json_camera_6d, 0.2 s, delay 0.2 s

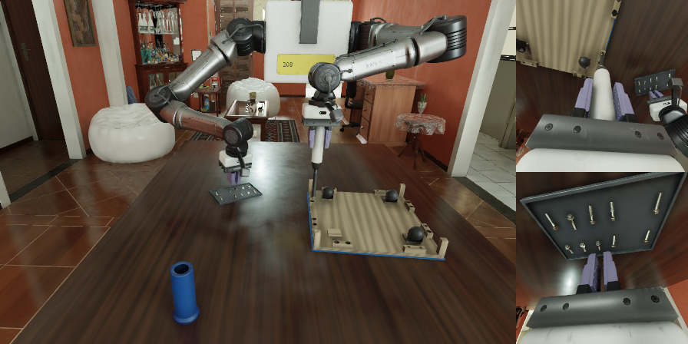R -81 23 1047, -12 82 55, -87 18 -46, 9. L 167 -82 866, -1 93 36, -100 -2 0, 30. Base. Camera 466, 1 -92 -39
{"right": {"position": [-0.081, 0.023, 1.047], "rotation": [0.476, 0.538, -0.696, -0.871, 0.181, -0.457], "gripper": 0.009}, "left": {"position": [0.167, -0.082, 0.866], "rotation": [-0.009, 0.363, -0.932, -1.000, -0.016, 0.003], "gripper": 0.030}, "base": [0.000, 0.000, 0.000]}

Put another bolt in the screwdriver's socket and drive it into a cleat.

{"right": {"position": [-0.080, 0.037, 1.054], "rotation": [0.442, 0.545, -0.712, -0.890, 0.167, -0.425], "gripper": 0.010}, "left": {"position": [0.164, -0.077, 0.868], "rotation": [-0.009, 0.363, -0.932, -1.000, -0.016, 0.003], "gripper": 0.001}, "base": [0.000, 0.000, 0.000]}
